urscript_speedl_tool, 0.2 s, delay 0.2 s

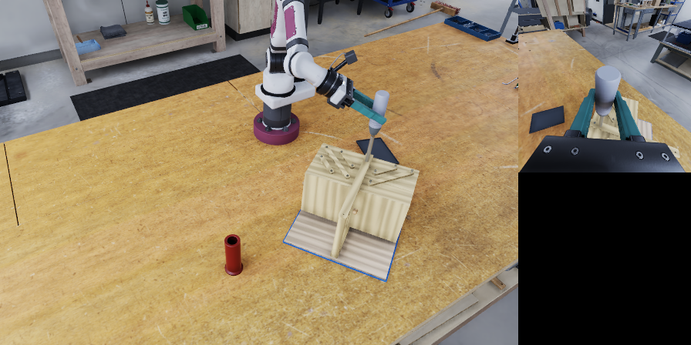R 309 556 836, 87 47 -16, -19 1 -98, 33. Camera 880, 1 67 74, 100 -1 0

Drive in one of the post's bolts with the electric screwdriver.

speedl(in_tool([0.000, 0.000, 0.000, 0.00, 0.00, 0.00]), a=5)
rq_move(255)
